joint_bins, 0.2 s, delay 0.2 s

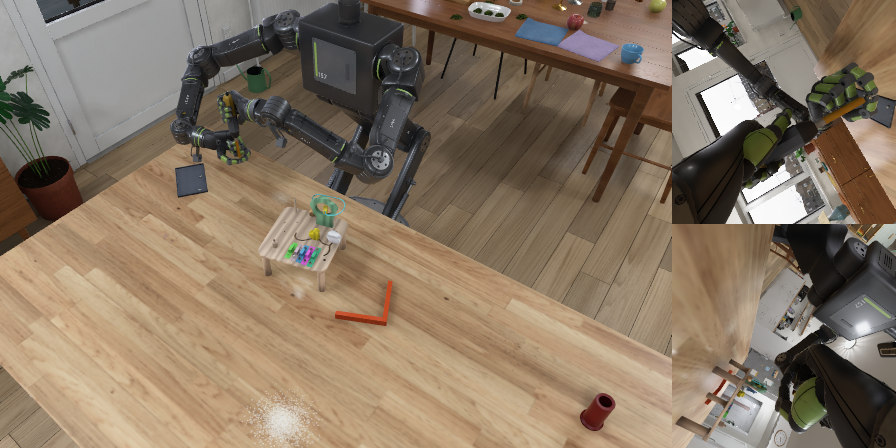R joints 62 50 -81 84 -17 70 -9, 454 -90 905, 37 92 -12, -93 37 0, 0, tips 17 40 106, 19 53 108, 6 43 69, -10 41 61, -22 40 56. L joints 62 17 -52 100 89 -50 -104, 485 -134 1055, 65 -70 -29, 74 66 7, 0, tips 65 -96 79, 21 -31 73, 5 -28 61, -11 -27 55, -27 -35 65. Torso joints 365. Base. Camera 1253 895 1890, -55 -43 -71, -60 80 -2

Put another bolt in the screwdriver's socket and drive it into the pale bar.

128 130 129 132 128 124 130 1 128 128 128 128 128 128 128 128 128 128 128 128 128 128 128 128 128 128 128 128 128 128 0 128 128 128 128 128 128 128 128 128 128 128 128 128 128 128 128 128 128 128
